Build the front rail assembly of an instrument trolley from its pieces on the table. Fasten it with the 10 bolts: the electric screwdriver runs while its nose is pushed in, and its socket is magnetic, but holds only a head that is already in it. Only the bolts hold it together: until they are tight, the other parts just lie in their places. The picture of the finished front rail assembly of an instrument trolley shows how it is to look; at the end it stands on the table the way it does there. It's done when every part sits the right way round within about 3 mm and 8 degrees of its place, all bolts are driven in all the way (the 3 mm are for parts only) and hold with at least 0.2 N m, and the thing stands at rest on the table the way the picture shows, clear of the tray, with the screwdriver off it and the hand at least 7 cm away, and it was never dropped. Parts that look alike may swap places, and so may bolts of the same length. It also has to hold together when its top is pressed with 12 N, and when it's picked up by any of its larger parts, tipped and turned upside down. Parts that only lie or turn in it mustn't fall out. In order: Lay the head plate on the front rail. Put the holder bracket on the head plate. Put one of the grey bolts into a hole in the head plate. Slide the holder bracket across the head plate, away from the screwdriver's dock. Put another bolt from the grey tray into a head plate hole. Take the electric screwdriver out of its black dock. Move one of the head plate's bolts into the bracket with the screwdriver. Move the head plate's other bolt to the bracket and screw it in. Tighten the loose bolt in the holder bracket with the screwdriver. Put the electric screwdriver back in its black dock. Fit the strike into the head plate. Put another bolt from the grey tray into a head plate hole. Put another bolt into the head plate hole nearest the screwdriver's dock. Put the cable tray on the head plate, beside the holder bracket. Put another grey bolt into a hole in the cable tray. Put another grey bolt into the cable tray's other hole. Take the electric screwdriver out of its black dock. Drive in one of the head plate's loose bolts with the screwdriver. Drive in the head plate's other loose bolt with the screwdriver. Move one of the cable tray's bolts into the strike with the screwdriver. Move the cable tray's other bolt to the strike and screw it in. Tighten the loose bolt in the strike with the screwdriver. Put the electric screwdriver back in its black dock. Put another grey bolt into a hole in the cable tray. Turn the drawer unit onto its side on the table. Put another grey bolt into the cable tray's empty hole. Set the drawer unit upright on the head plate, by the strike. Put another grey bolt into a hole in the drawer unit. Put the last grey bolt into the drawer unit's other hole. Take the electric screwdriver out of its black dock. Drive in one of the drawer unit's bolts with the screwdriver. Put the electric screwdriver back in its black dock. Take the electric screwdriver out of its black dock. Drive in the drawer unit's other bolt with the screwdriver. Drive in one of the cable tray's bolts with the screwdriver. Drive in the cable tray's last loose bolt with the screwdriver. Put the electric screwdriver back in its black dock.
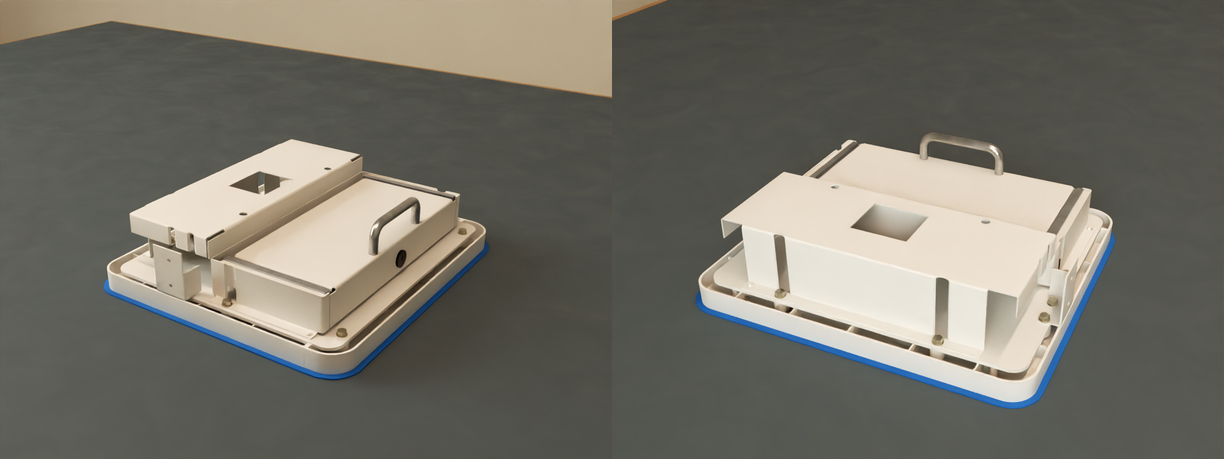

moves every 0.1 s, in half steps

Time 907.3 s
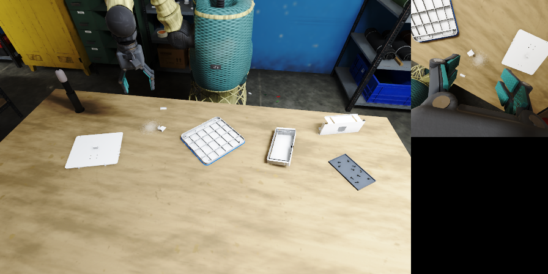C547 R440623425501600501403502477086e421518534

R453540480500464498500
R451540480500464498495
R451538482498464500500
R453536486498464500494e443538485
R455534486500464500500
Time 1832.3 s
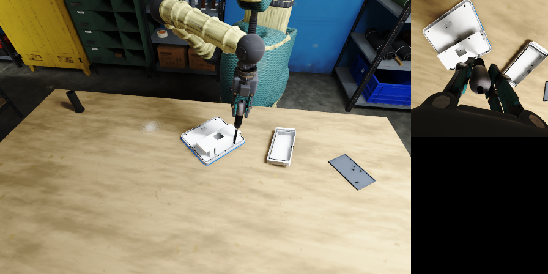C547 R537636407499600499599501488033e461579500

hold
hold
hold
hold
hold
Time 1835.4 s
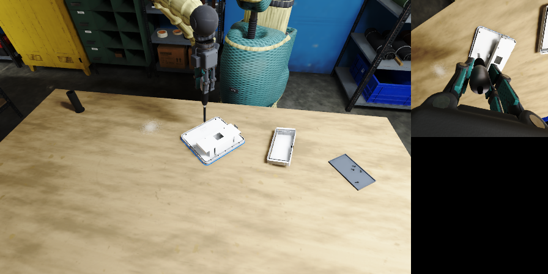C547 R503624428500600499563499422033e446567534

R489546512498508498500e473514511
R496534504
R498518500
R500504500
hold
hold
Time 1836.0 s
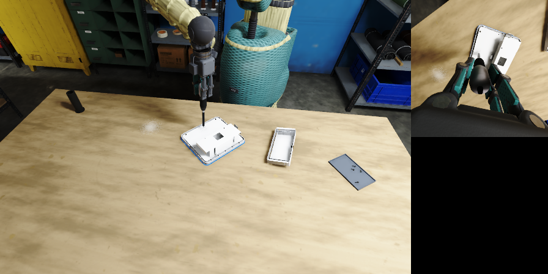C547 R502631429501600498561498421033e442569535

hold
hold
hold
hold
hold
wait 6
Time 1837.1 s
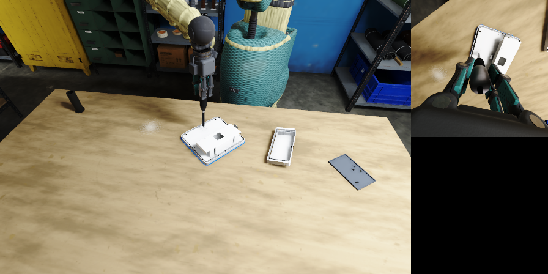C547 R502631429501600498561498421033e442569535

hold
hold
hold
hold
hold
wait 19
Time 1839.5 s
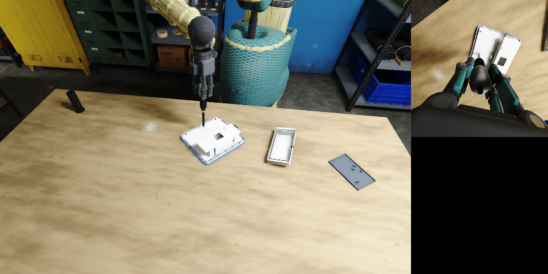C547 R502631429501600498561498421033e442569535

hold
hold
hold
hold
hold
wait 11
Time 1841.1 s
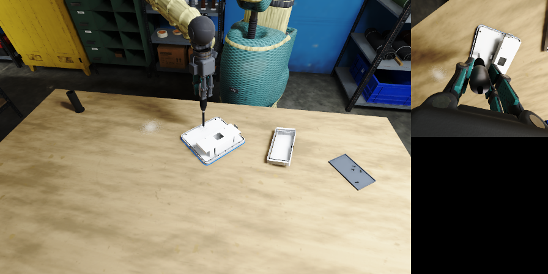C547 R502631429501600498561498421033e442569535

hold
hold
hold
hold
hold
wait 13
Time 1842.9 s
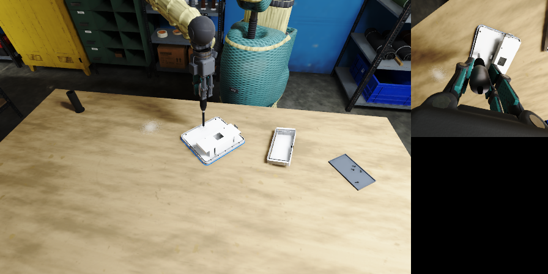C547 R502631429501600498561498421033e442569535

hold
hold
hold
hold
hold
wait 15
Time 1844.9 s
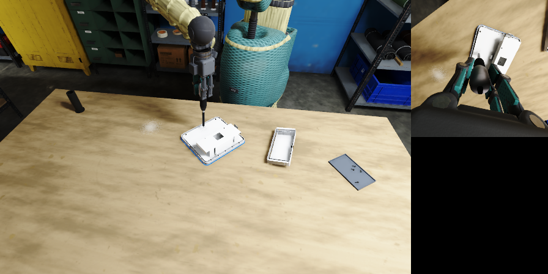C547 R502631429501600498561498421033e442569535

hold
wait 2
R502504494
R503510488
R501512484
R501510488
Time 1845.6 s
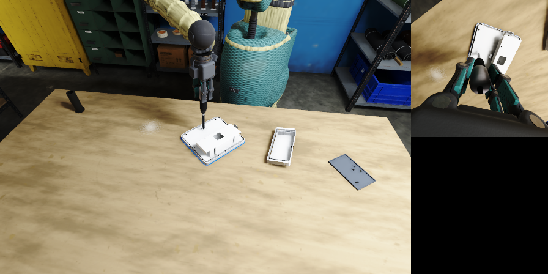C547 R502633427501600498561498421033e442570533

R500506494
R502502498
R502500500
hold
hold
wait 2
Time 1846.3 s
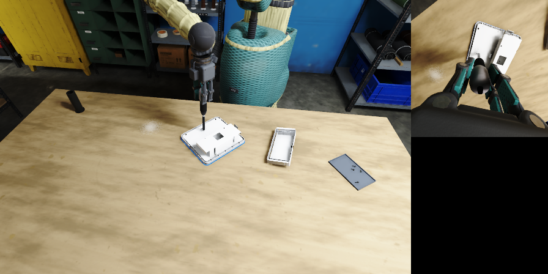C547 R502635426501600498561498421033e442570532

hold
hold
hold
R500498500
hold
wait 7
